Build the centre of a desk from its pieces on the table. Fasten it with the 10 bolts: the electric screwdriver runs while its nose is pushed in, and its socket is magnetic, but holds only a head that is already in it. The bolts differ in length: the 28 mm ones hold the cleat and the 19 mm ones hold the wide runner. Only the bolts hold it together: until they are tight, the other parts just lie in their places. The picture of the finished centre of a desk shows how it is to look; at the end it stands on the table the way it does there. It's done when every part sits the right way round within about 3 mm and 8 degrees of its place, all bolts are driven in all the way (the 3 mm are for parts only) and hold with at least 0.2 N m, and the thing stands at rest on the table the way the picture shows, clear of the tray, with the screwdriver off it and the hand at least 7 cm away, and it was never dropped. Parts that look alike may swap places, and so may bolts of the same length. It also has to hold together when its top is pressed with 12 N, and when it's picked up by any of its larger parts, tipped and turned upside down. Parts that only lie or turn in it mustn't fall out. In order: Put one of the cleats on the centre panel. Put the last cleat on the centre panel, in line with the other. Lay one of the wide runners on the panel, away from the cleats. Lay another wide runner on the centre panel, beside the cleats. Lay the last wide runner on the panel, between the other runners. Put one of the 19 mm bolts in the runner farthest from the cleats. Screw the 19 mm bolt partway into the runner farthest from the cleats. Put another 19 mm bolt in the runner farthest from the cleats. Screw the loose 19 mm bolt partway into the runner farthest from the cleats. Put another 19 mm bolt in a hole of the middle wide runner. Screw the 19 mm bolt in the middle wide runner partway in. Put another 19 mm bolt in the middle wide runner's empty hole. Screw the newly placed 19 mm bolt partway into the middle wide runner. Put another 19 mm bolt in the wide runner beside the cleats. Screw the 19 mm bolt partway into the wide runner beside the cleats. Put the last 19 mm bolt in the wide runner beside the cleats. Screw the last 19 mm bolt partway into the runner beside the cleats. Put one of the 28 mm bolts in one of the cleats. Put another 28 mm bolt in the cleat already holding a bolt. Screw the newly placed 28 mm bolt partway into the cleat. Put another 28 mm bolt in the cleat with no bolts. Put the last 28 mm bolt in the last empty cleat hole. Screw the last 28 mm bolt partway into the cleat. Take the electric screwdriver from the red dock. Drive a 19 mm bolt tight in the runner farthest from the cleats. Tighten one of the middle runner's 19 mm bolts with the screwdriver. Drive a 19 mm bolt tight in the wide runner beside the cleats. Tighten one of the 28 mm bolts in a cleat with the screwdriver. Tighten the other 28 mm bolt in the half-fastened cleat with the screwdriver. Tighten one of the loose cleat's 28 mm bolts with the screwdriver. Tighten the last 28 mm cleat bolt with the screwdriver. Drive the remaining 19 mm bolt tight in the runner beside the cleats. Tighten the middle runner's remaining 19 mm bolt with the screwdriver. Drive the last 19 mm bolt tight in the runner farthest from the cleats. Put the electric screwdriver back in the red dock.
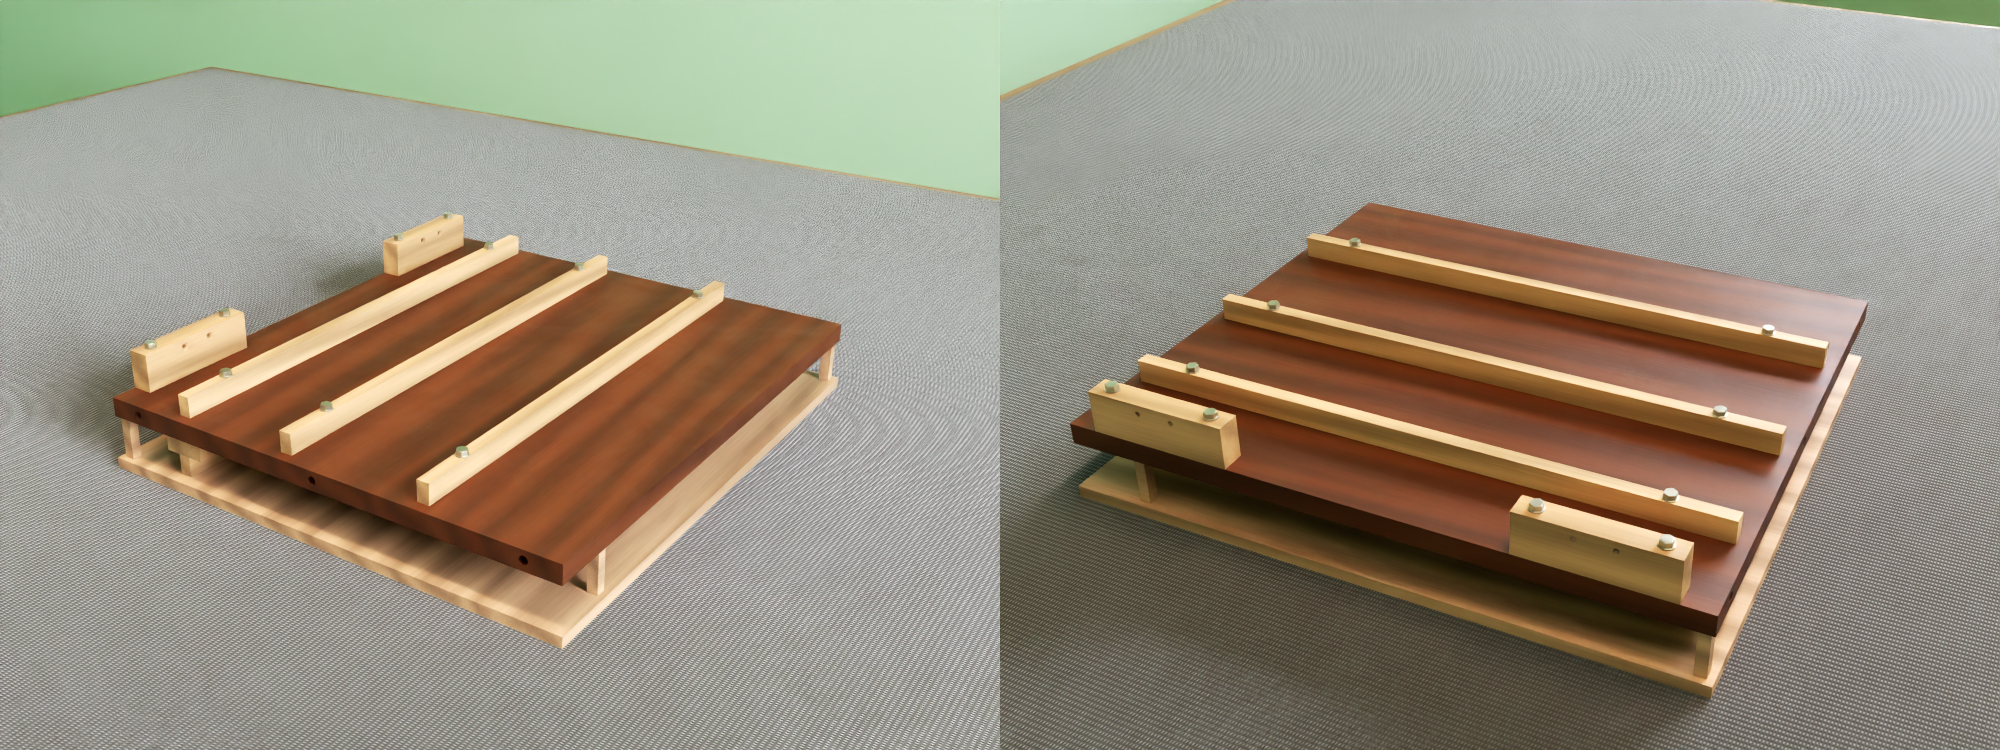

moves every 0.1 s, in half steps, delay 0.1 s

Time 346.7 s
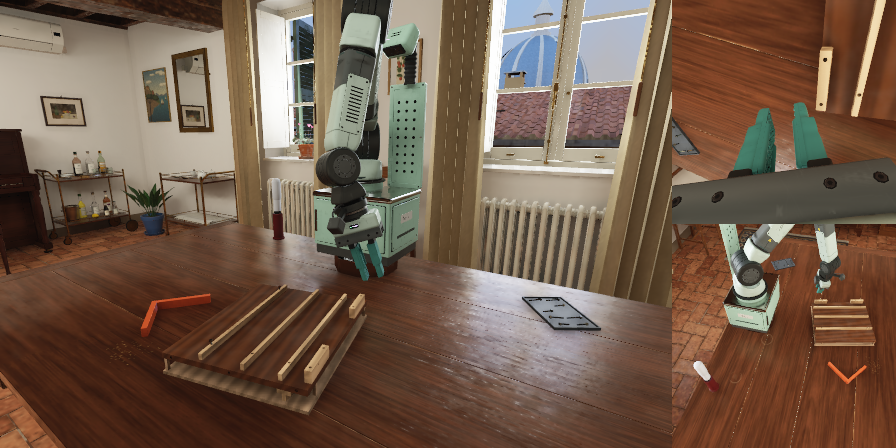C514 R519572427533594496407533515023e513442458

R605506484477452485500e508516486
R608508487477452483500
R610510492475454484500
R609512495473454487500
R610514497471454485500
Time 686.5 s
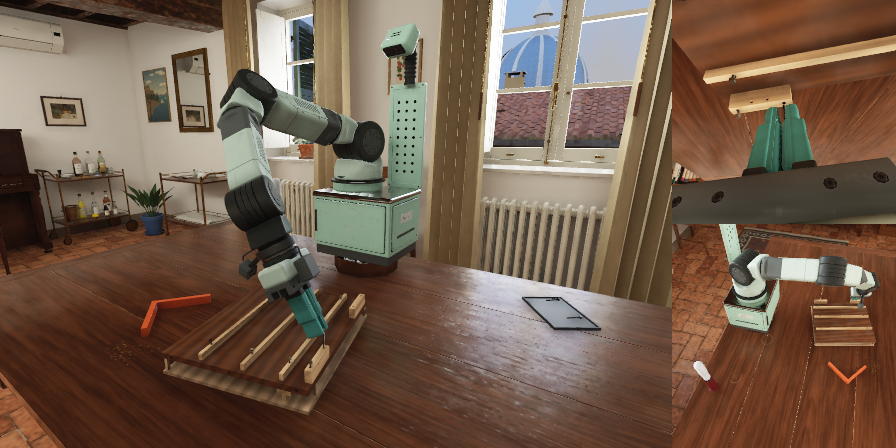C514 R489579385542589482535502594006e449482461

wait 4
R500502500
R500504500
R500506500
R500506500
R500506500
R500506500
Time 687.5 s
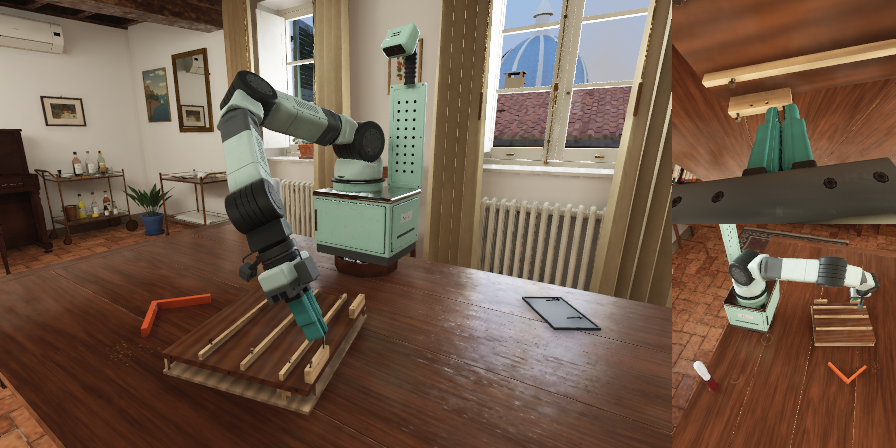C514 R489581385542589482535502594006e449483461

R500506500
R500506500
R500506500
R500506500
R500506500
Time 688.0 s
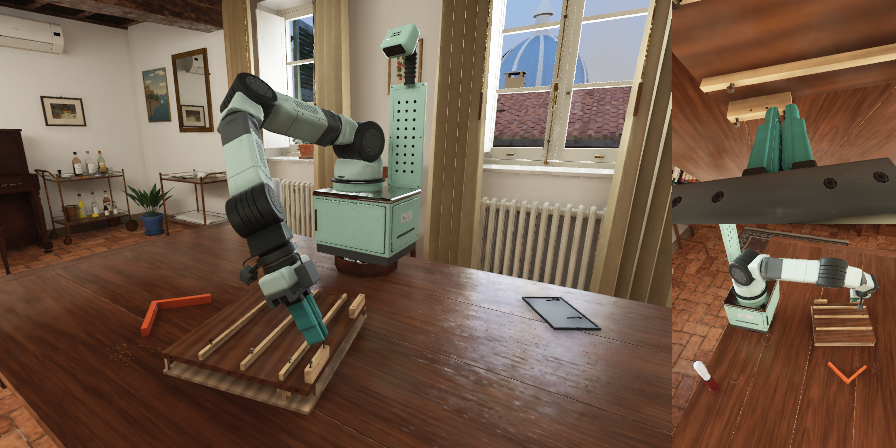C514 R489582385542589482535502594006e449484461

R500506500
R500506500
R500506500
R500506500
R500506500
